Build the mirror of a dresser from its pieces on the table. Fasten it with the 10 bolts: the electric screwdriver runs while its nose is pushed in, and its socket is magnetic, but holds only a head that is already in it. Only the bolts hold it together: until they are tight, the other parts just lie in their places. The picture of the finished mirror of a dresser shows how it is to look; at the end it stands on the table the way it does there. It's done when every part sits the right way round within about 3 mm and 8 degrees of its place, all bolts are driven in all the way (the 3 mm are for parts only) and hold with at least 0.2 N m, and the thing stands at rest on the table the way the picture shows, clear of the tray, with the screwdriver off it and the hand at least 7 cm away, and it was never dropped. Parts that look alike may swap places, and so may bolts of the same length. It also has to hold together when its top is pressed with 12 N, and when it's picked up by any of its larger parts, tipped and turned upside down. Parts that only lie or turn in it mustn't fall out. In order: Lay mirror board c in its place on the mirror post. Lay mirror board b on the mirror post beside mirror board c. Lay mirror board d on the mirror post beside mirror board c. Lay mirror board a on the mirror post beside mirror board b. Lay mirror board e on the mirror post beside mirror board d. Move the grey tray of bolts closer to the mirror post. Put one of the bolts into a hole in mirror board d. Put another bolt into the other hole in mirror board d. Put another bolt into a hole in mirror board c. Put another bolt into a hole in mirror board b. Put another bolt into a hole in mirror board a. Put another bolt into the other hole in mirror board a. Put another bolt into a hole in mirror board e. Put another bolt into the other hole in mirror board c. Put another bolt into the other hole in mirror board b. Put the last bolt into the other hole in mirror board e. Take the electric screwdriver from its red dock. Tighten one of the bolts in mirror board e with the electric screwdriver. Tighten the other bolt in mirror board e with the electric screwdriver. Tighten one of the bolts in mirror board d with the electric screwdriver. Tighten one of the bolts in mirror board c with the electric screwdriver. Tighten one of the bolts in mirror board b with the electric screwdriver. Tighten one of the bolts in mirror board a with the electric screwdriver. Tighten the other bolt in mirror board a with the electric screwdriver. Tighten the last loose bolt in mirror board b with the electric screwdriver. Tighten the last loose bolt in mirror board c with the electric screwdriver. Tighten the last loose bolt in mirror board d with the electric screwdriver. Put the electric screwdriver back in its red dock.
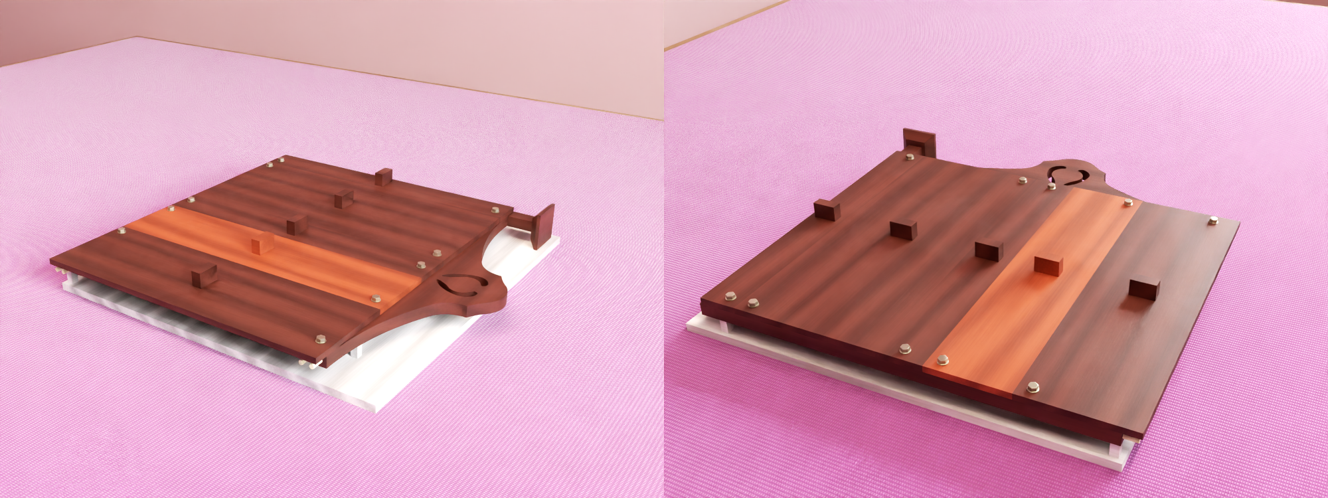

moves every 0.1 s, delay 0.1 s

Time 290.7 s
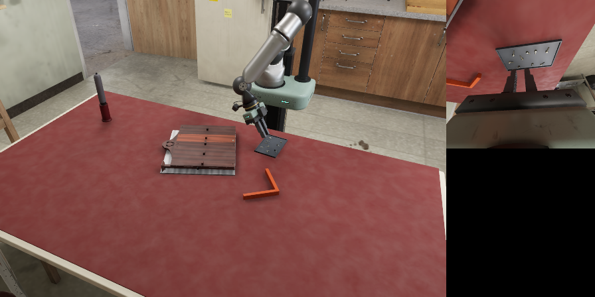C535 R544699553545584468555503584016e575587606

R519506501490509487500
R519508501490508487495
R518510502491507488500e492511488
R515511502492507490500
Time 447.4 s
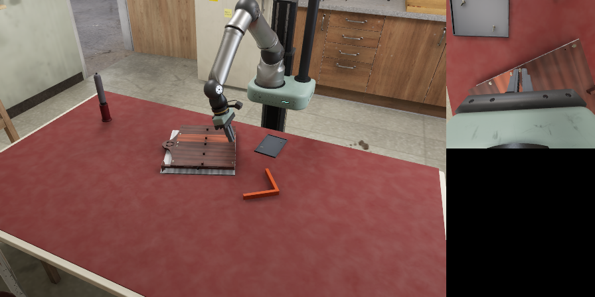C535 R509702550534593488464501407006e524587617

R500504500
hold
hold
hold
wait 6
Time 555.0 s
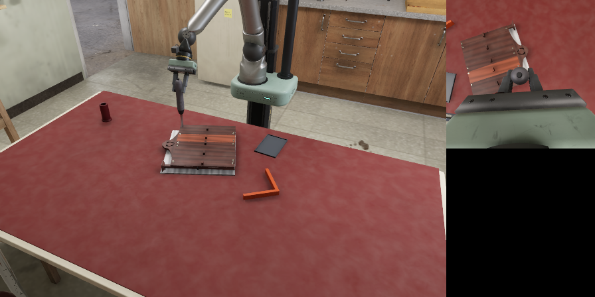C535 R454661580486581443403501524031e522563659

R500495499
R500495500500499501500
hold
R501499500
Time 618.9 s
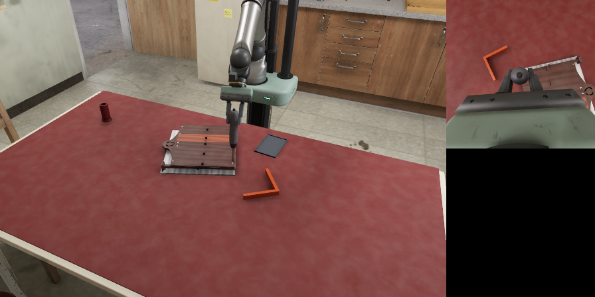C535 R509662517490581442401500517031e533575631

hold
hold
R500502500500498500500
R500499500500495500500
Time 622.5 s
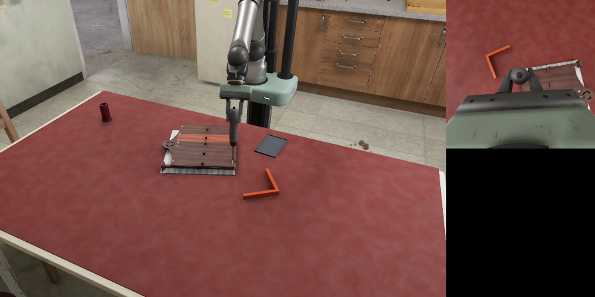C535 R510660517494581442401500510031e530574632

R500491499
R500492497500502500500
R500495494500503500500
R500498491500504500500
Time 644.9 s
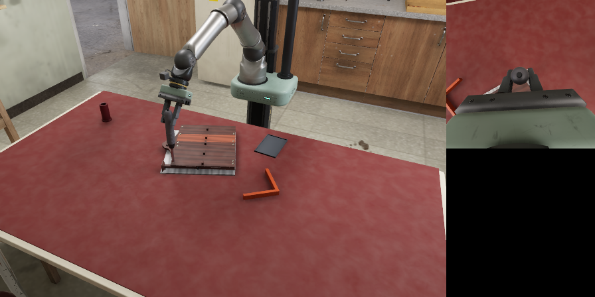C535 R450661515474581447411500545031e510589621

R499505500
hold
hold
R500505500
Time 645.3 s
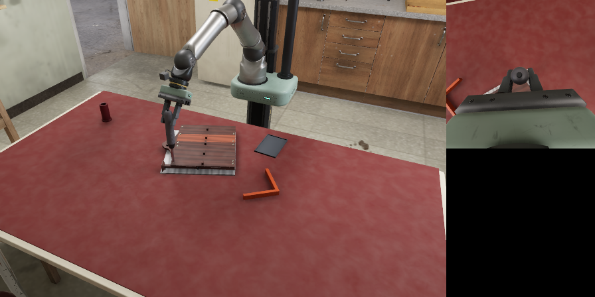C535 R450661515474581447411501545031e510589621

hold
hold
hold
R500505500
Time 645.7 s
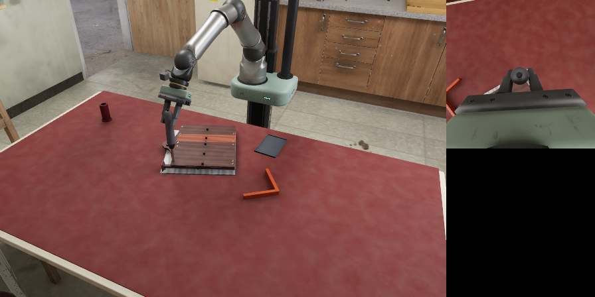C535 R450661515474581447411500545031e510589621

hold
R500505500
hold
R499505500
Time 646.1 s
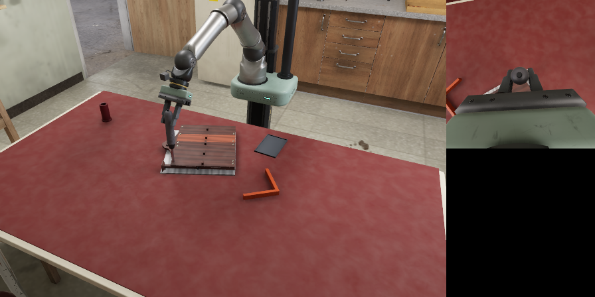C535 R450661515474581447411500545031e510589621

hold
hold
R500505500
hold
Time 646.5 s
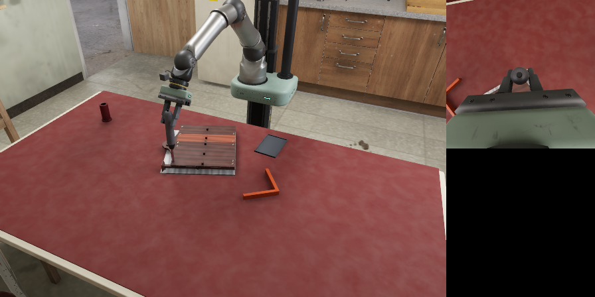C535 R450661515474581447411501545031e510589621

R500505500
hold
hold
R499505500
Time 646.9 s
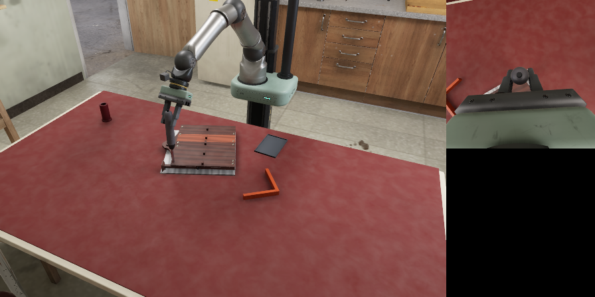C535 R450662515474581447411500545031e510589621

hold
hold
hold
hold
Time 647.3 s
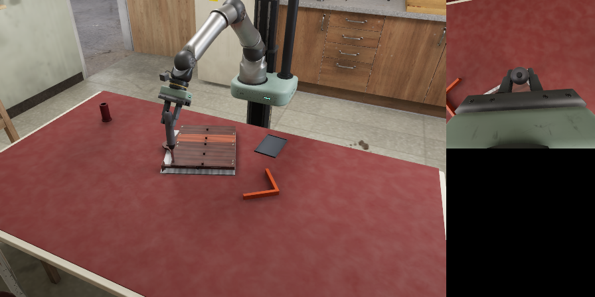C535 R450662515474581447411500545031e510589621

hold
hold
hold
R500502500500497500500
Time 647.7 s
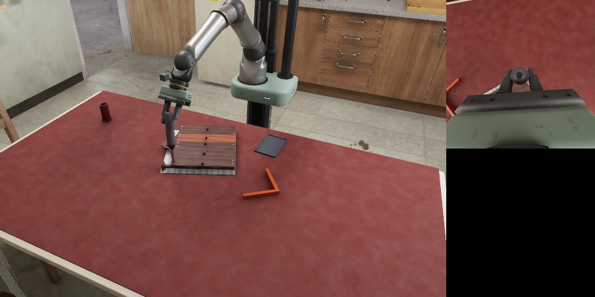C535 R450662515474581447411501545031e510589621

R501499500500495500500
R501497500500495500500
R501496499501496500500
R500495500
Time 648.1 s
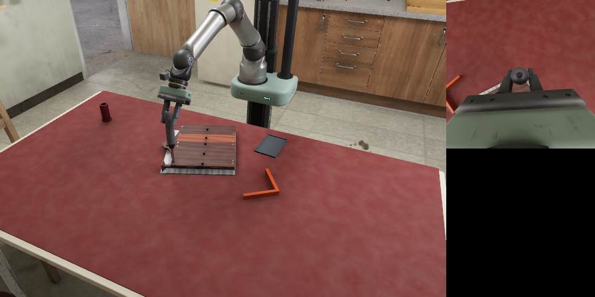C535 R450661515477581446408500540031e508589622

hold
R500498501
hold
hold
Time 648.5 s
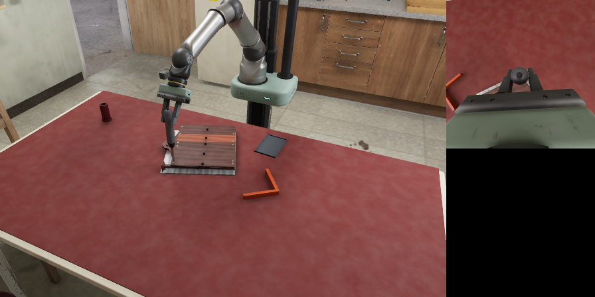C535 R450660515478581446408500538031e507589622

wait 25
R500498500
R500495500e504499499
R500492501
R501492505499501500500
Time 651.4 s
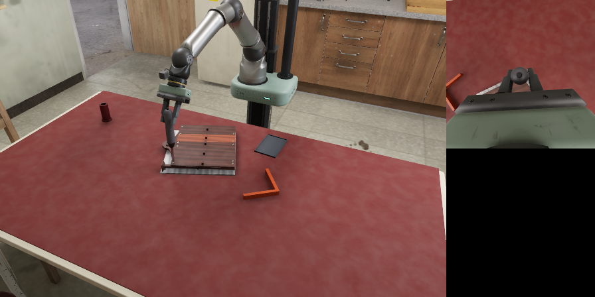C535 R450659515478581446408500538031e508589622

R501495512500502500500
R501495522500503500500
R502495531500504500500
R501495540500506500500
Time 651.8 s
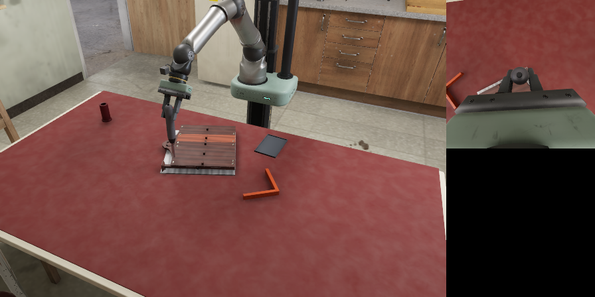C535 R451657520476581447409500541031e510584626

R501497542500506500500
R500500535500505500500
R499503526501504500500
R500505514
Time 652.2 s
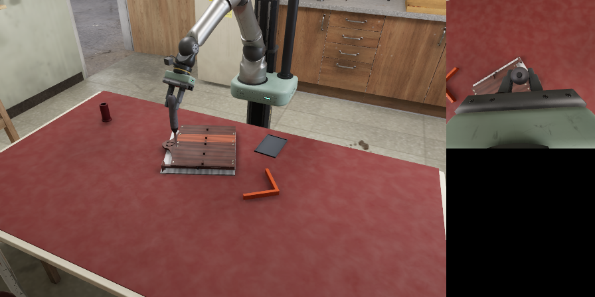C535 R451656537472581448413500548031e515574637

R500503506500501500500
R500502502
hold
hold
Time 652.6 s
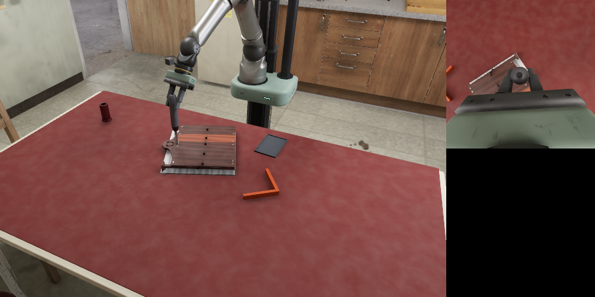C535 R451658541471581449414500550031e516573638

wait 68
R500500500
R501501501
R501502501
R500502501
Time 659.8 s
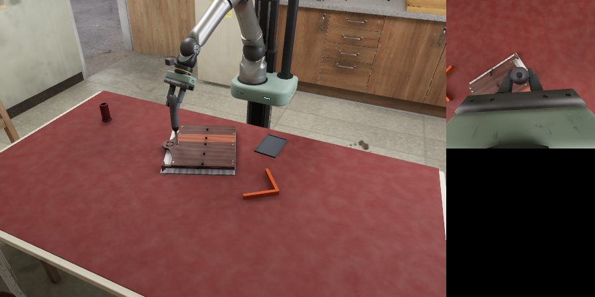C535 R451659541471581450414500550031e516573638

R500503500
R500503500
R500504500
R500505501
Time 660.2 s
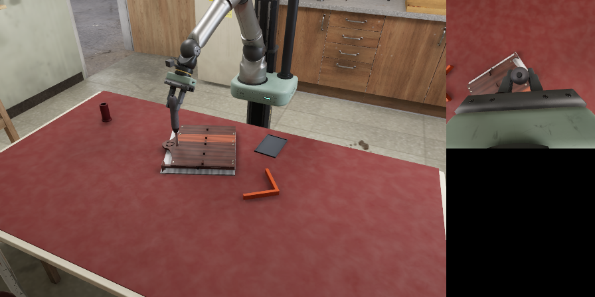C535 R451660541471581450414500550031e516573638

R500506501
R500505500
hold
hold
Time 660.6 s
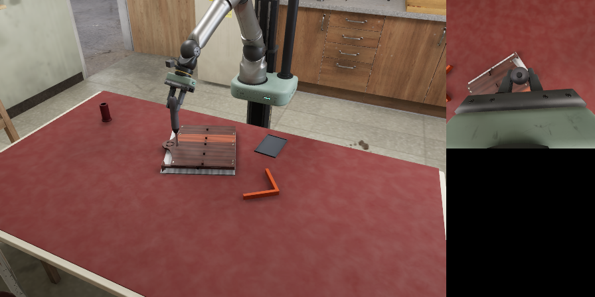C535 R451661541471581449414500550031e516573638

hold
R500505500
hold
hold
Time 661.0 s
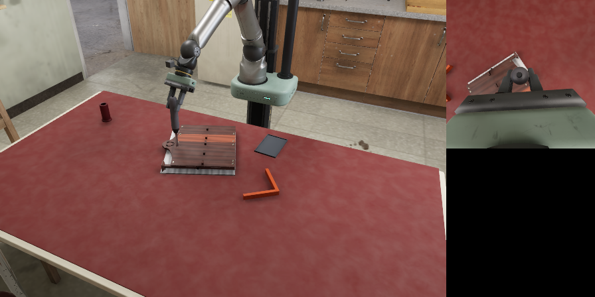C535 R451661541471581449414500550031e516574638

hold
hold
hold
hold
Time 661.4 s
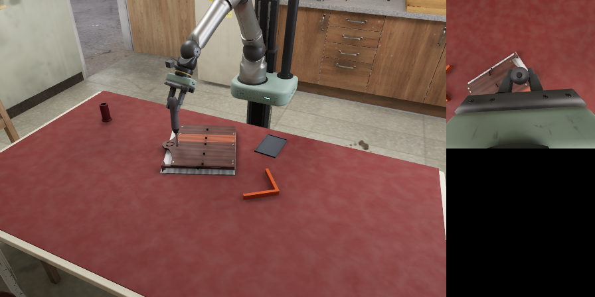C535 R451661541471581449414500550031e515574638

R500505500
hold
hold
hold
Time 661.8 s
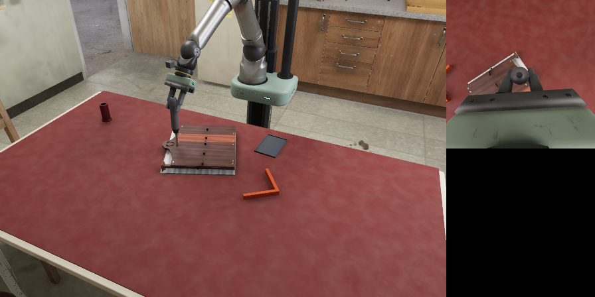C535 R451661541471581449414500550031e515574638

hold
R500505500
hold
hold
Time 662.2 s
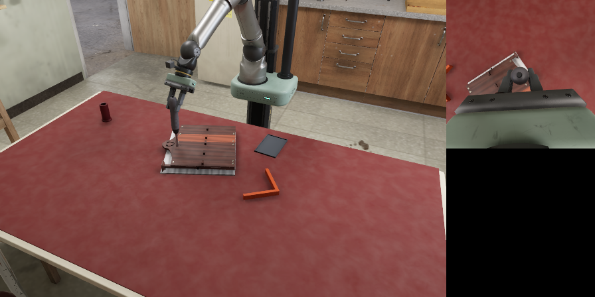C535 R451661541471581449414500550031e515574638

hold
hold
R501505500
hold
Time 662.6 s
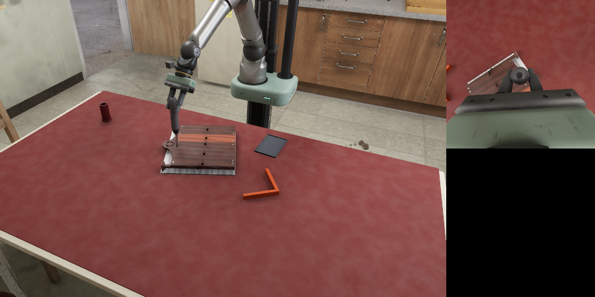C535 R451661541471581449414500550031e515574638

hold
hold
hold
hold
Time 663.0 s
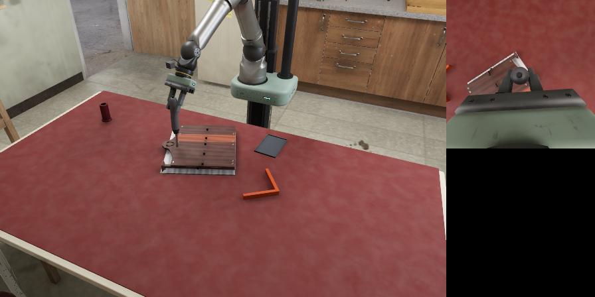C535 R451662541470581449414500550031e515574638

hold
hold
hold
hold
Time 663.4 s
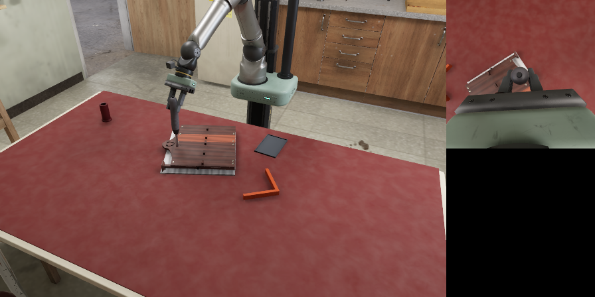C535 R451662541471581449413500550031e515574638

hold
R500504500500499500500
R500501500500497500500
R501498500500495500500
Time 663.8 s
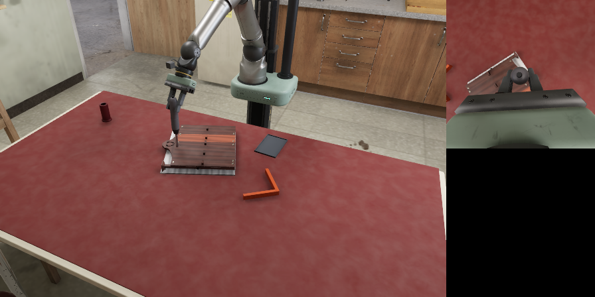C535 R451662541471581449413500550031e515574638

R501496500500495500500
R500495500
R500494500
hold
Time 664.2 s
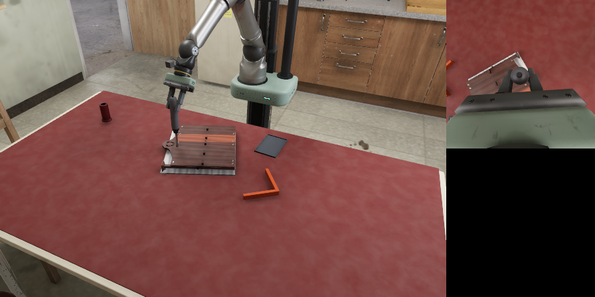C535 R451661541474581447410500545031e513573640

hold
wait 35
R500498501
R500495500
R500492501
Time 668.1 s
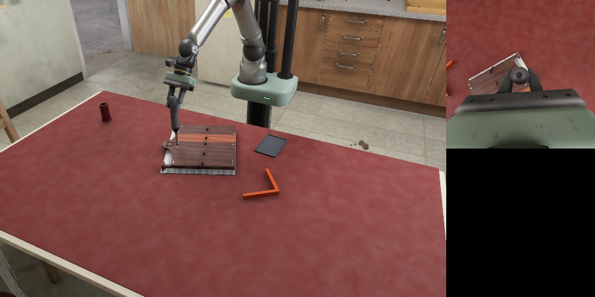C535 R452660541474581447410500545031e513573640

R500492505500502500500
R500495510500504500500
R500498513500504500500
R500500513500505500500
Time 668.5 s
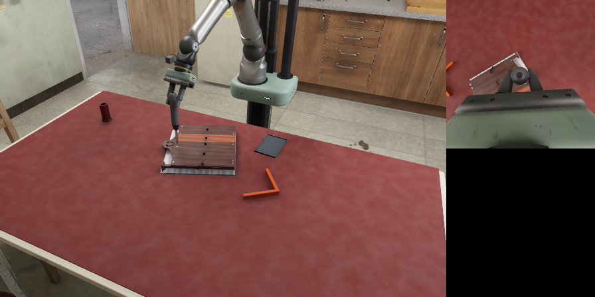C535 R452657543472581448412500547031e515572641

R499501509500504500500
R500502505
hold
hold
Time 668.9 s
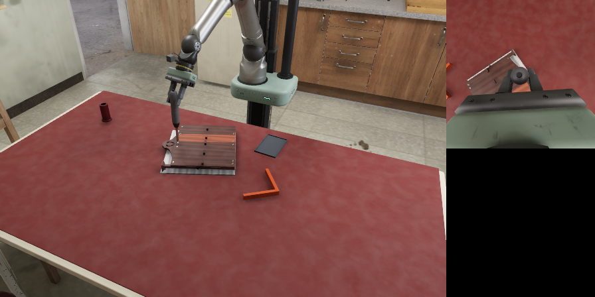C535 R451658547470581450414500552031e517570643

hold
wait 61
R501500501
R501502501
R501503500
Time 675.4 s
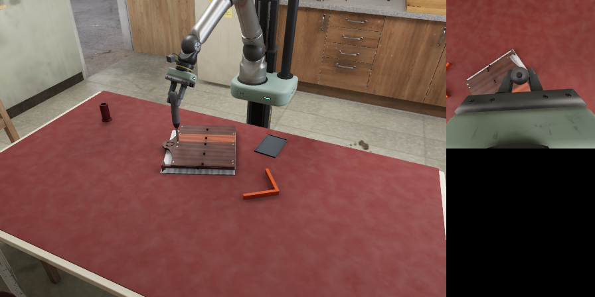C535 R451658548470581450414500552031e517570643

R500503500
R500502500
R500503500
R500505500
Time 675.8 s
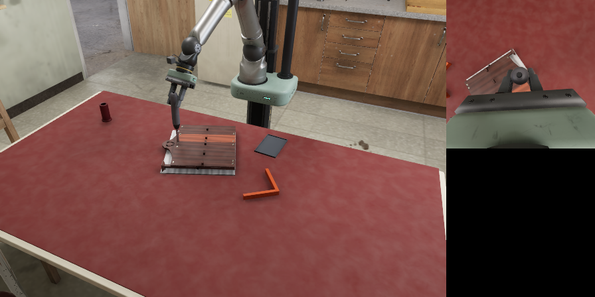C535 R451660548470581450414500552031e517571643

R500505500
R500506500
hold
hold
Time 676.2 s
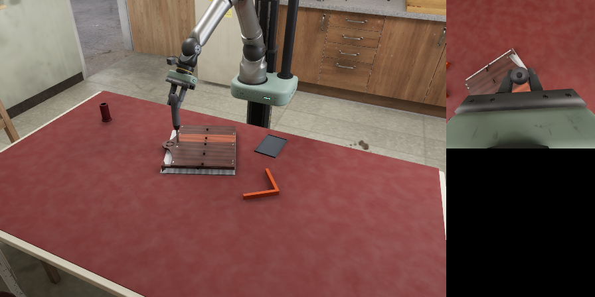C535 R451661548470581450414500552031e516571642

hold
hold
R500504500
hold
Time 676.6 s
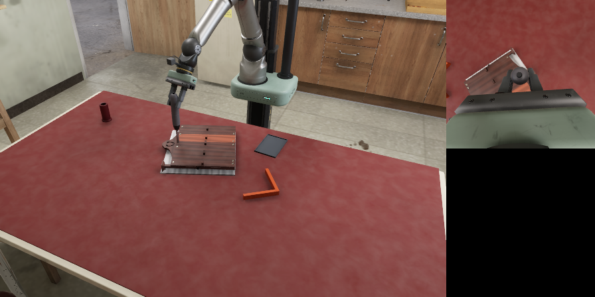C535 R451661548470581450414500552031e516571642

hold
hold
R501504499
hold
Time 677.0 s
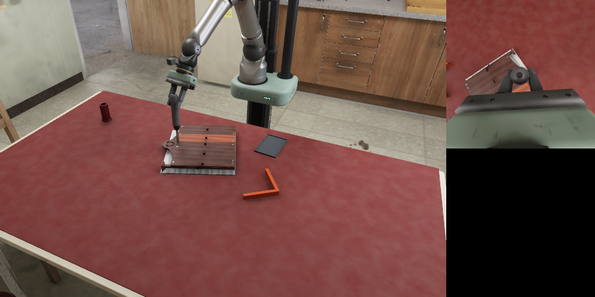C535 R451661548470581449414500552031e516571642

hold
R500504500
hold
hold
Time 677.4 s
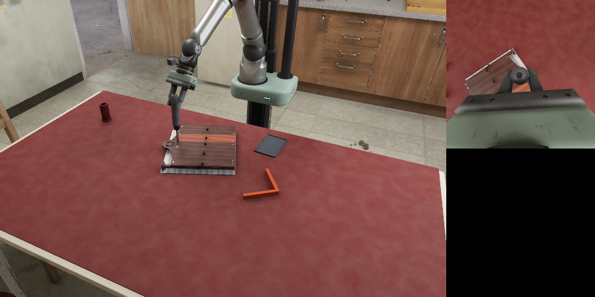C535 R452661548470581450414500552031e516571642

R500504499
hold
R500505500
hold
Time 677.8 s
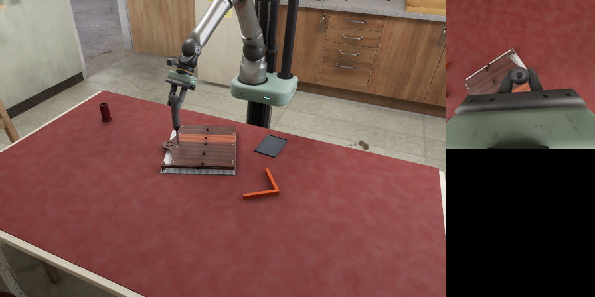C535 R451661547470581450414500552031e516571642

hold
hold
hold
hold
